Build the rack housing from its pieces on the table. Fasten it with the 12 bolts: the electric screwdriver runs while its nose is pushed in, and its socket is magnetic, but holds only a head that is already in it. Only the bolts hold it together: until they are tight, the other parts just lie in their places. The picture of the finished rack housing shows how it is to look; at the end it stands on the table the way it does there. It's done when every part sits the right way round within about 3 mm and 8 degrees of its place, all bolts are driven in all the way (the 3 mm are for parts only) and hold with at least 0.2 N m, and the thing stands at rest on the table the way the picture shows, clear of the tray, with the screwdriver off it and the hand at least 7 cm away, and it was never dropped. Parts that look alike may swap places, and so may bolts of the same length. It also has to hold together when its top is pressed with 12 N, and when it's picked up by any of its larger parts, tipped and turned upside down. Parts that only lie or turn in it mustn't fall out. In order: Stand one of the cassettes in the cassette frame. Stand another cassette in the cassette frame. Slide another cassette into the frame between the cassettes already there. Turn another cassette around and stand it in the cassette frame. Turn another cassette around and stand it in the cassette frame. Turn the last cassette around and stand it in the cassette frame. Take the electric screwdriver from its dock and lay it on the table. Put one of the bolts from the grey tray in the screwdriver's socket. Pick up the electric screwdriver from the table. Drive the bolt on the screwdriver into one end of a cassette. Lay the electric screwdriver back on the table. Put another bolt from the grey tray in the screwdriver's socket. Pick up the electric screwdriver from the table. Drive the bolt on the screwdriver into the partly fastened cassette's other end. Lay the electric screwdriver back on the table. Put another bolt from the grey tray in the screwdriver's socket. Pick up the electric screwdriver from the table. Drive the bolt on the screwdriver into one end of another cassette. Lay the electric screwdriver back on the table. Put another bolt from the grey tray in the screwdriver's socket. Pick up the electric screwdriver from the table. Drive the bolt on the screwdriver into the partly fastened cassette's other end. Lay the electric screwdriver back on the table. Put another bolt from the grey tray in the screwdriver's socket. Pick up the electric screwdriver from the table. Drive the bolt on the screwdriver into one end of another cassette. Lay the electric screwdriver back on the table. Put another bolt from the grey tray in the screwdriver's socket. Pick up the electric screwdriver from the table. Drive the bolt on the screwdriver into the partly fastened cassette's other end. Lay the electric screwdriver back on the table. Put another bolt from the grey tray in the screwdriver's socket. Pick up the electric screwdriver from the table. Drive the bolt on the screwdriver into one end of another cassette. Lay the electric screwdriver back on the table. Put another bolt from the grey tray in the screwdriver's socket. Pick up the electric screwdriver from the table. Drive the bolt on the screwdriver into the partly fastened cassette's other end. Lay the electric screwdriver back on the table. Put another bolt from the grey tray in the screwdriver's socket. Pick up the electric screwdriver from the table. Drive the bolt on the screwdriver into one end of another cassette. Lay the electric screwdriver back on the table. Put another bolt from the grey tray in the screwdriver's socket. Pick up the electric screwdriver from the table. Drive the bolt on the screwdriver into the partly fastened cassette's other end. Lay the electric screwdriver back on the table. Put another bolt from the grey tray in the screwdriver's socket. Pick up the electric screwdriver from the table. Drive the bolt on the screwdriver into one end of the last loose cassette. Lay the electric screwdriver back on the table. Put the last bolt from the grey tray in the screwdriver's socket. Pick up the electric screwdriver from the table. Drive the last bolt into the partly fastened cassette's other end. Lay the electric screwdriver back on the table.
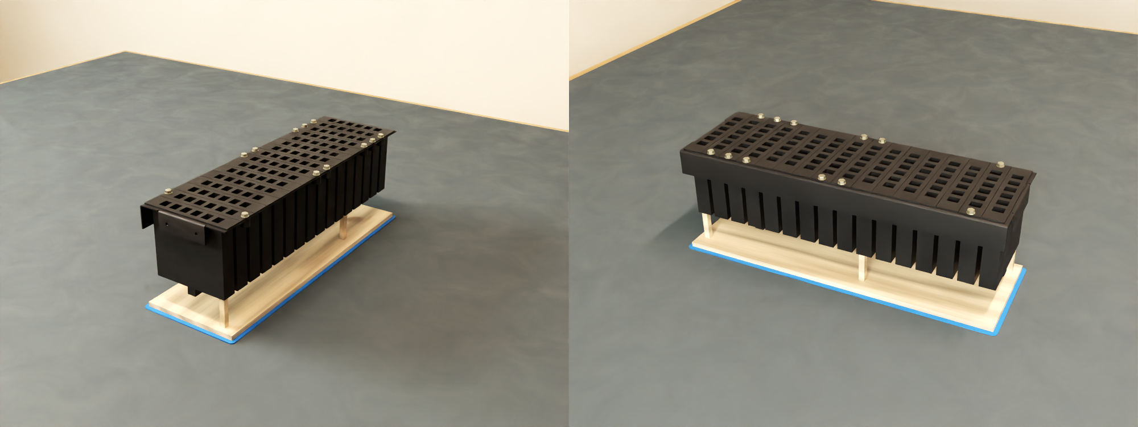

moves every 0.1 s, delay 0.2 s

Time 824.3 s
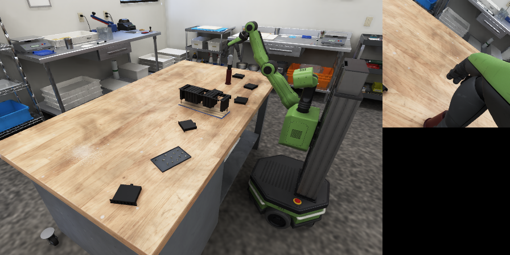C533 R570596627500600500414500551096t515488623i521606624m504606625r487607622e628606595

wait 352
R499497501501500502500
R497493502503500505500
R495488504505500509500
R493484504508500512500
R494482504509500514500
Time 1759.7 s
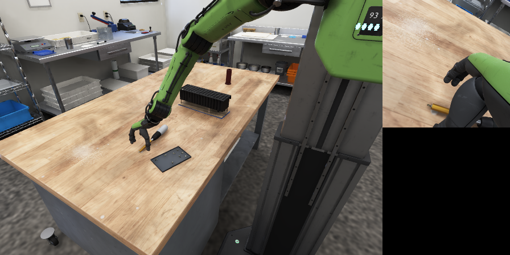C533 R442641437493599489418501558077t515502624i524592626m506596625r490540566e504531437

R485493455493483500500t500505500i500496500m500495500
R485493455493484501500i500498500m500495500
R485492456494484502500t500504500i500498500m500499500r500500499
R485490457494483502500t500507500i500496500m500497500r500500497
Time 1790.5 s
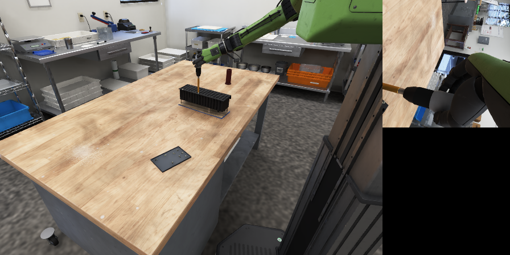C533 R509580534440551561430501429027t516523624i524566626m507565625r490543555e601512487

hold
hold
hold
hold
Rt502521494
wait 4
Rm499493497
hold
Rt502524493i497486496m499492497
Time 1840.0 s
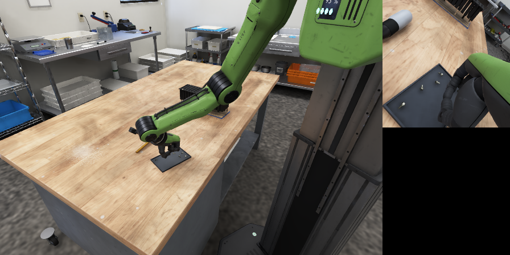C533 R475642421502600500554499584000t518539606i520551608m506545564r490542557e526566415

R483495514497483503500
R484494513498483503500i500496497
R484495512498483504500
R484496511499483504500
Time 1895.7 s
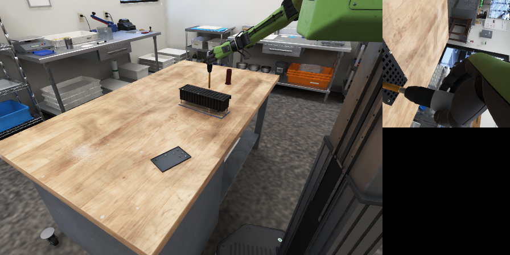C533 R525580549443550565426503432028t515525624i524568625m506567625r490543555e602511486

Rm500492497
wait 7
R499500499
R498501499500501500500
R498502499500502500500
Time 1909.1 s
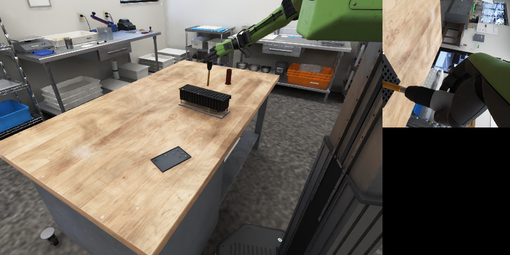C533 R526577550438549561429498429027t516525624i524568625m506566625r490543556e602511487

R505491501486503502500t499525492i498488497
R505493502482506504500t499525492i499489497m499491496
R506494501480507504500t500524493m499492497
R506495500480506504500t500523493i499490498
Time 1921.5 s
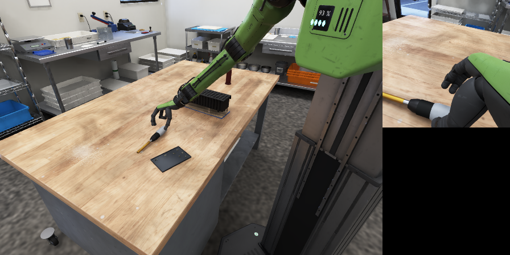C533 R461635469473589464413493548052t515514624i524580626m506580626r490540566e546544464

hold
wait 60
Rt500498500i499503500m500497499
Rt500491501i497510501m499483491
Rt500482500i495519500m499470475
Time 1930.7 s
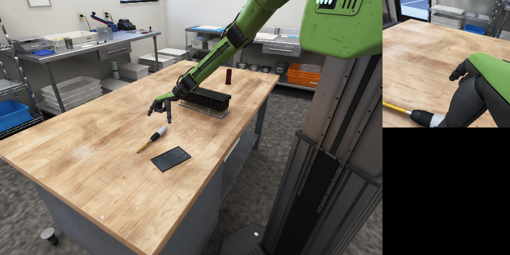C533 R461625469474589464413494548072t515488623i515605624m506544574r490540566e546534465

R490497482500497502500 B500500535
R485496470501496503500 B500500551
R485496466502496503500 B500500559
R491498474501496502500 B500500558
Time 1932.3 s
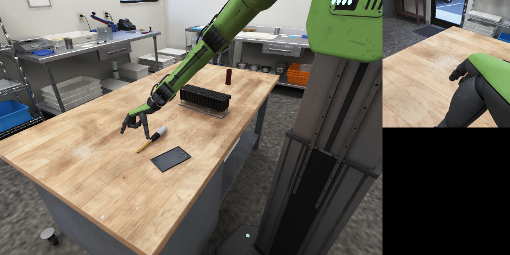C533 R439625435483589458404494526072t515488623i515605624m506544574r490540566e523534452

hold
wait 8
Rt500503501i500493502
R501500502500504498500t500511501i500483499
R503501504500510496500t500511501i500483497
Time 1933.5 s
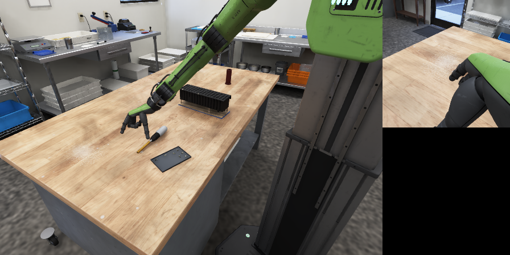C533 R439625435483589458404494526072t515488623i515605624m506544574r490540566e523534452

R505503506501515494500t500512500i500488491
R508505507503519494500t500509496i501488484
R511506507504521494500t500511489i501489487
R514507507504522495500t501512483i502490492
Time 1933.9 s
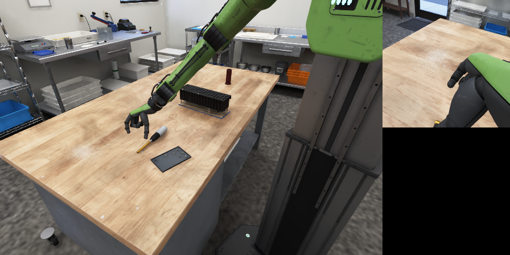C533 R441626437482591462409500542047t515502624i515584618m506544574r490540566e524533453

R516507506504522495500t501510486i501491498
R518508506505522496500t501511492i502488500
R520509505505522496500t501511497i501489500
R522509503505522496500t501512499i500495500
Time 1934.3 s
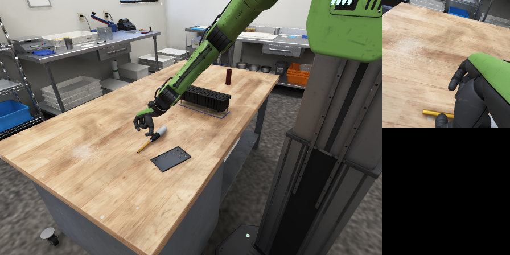C533 R447630441479594473428503569025t516516608i517570607m506544574r490540566e526534453

R525510502506522495500t501508500i500497500
R529511501506522494500t500505500i500498500
R532512499506523493500t500499500
R535512497507524493500t500498499i501496498m500500498r500500499
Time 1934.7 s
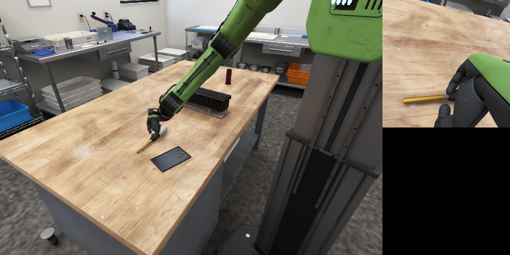C533 R457634443479597488455501589009t517529606i518562608m506543574r490540566e530539450

R539511493507525492500t500501498i501494497m500500497r500500497
R543512491507525492500i501495498m500500497
R541512489506523492500t500503499m500500497r500500497
R534512489505519493500t500502500m500500497r500500497
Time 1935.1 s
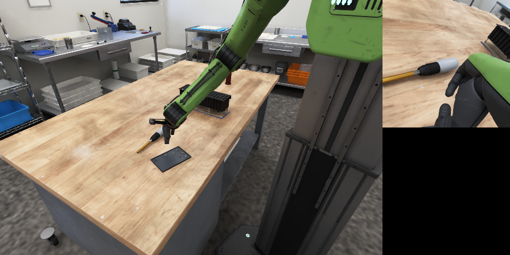C533 R473639442488599504489495599006t517530605i519557606m506543572r490540564e535548442

R524510491504514494500t501502500m500500497
R516508494503509496500t500502501i499505503m500499504r500500505
R508505497501505498500m500499504
Rt500500502i499504502
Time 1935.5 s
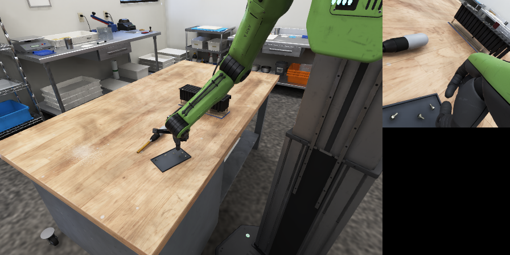C533 R486643438499599512514488598002t518533605i519555605m507543568r490540561e537555433

Rt500500501m500501502r500500501
R500500499
hold
hold
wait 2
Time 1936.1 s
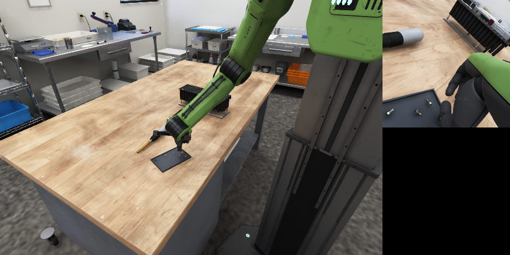C533 R488644437501599512517488598004t518533606i518560608m507543574r490540566e537556431

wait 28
R498501501
R496502501500499500500
R494504501499499499500
R494506501499498499500
R493508501499499500500
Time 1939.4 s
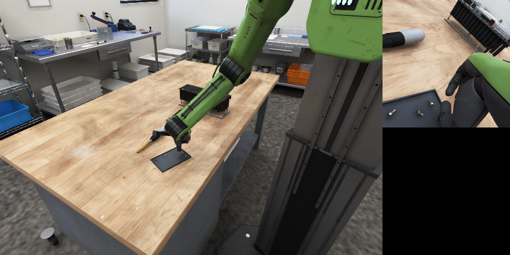C533 R487645437500599512516488598004t518533606i518560608m507543574r490540566e537557431

R493510501499501500500
R495510500499503500500
R498509499500503500500
R500507499500503500500
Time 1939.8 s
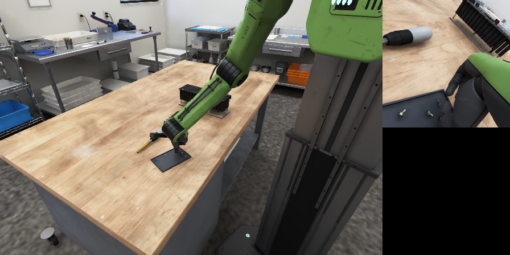C533 R484648438501599511516489598004t518533606i518560608m507543574r490540566e534558428

R500505500500502500500
R500503501500501500500
hold
hold
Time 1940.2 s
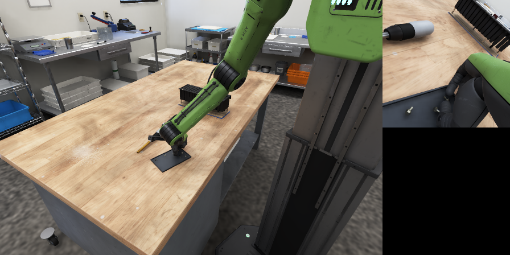C533 R483652438502599510520490597003t518534606i518560608m507543574r490540566e532559424

Rt500499501
hold
Rt500504501i500495500
hold
Ri501494500
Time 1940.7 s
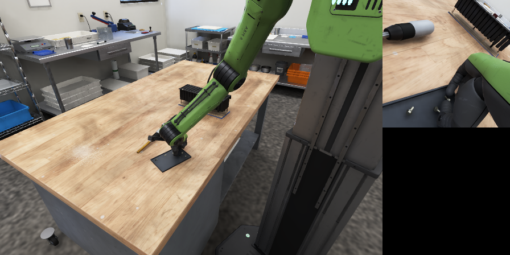C533 R483652438502599510520490597003t517534605i518560608m507543574r490540566e531559424

Ri501495500
Rt500498501i500499500
Rt500499499i500499498r500500499
Rt501501498i501497497m500500497r500500497
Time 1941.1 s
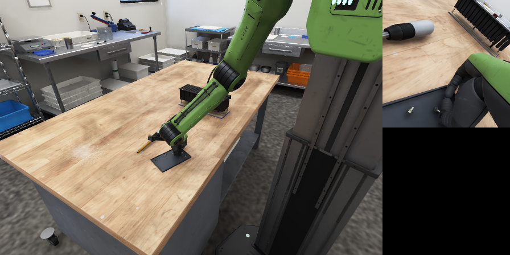C533 R483652438502599510520490597000t517538606i519555608m507543574r490540566e531559424

hold
Rt500502499i500497499m500500497r500500497
Rm500500497r500500497
Ri500498500m500500497r500500497
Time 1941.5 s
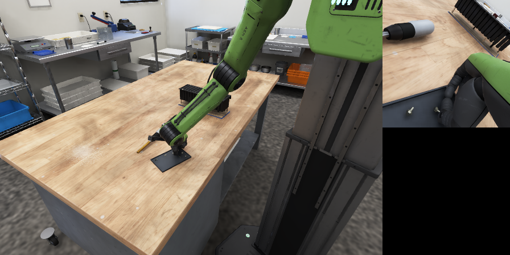C533 R483652438502599510520490597000t518538605i520552606m507543571r490540564e531559424

R500499500t500502500m500500497r500500497
R499497500500499500500i500497499m500500497
R499494501500498500500m500500497r500501498
R500492501500497500500t501503499m500501498
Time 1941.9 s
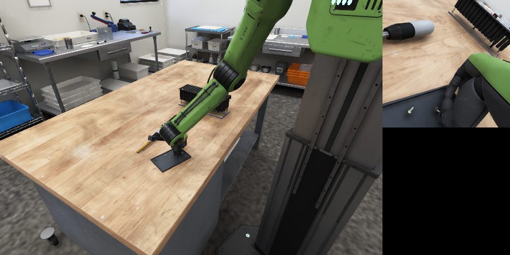C533 R483652438502599510520490597000t517538605i519552607m507544568r490540560e531559424

R501490500500497500500i501497498m500501498r500501499
R503490500500497500500r500501499
R504491499500497500500t500503499r500501499
R506493499500498500500
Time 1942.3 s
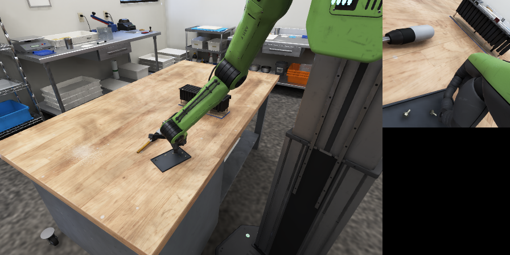C533 R483649438501599511516489598000t518538605i519551607m507544565r490541558e533558427

R507494498500498500500
R506495499
R505496499
R504497499500499500500
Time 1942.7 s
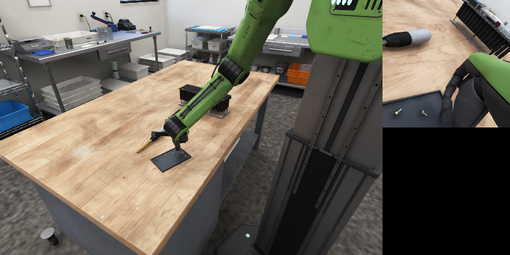C533 R485645438501599511512489599000t518539605i520552607m507545564r490542557e536556431

R503498500
hold
hold
hold
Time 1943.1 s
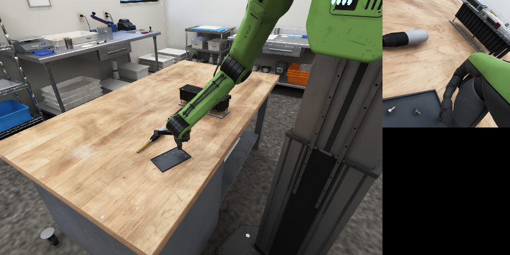C533 R487644437501599511511489599000t518539605i520552607m507545564r490542557e538555433

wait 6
Ri500496498
hold
hold
hold
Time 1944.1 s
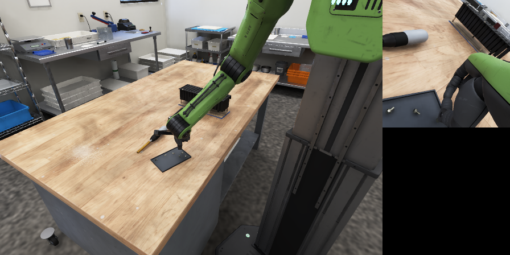C533 R487644438501599511511489599000t518539605i519551607m507545564r490542557e538555433

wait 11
R499500500
R493499500499496500500
R485497501498491500500
R477496502497487501500
R471495503496484502500
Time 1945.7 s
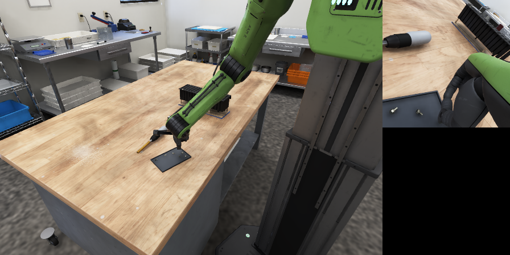C533 R485644438500600510507490599000t518538606i519551607m507545564r490542557e538555433

R469495503496482502500
R470495503497482501500
R471495503497482502500
R471494502497482502500
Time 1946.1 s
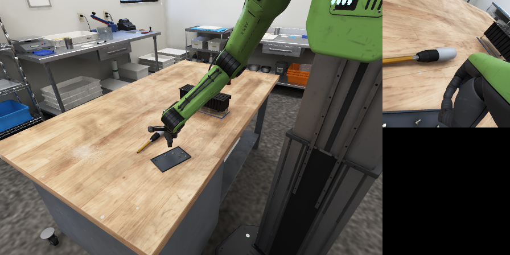C533 R473642439497600504483496598000t518538606i519551607m507545564r490542557e534552437

R472494502498482502500
R473494501498482502500
R473493500498482502500
R473492500499482502500
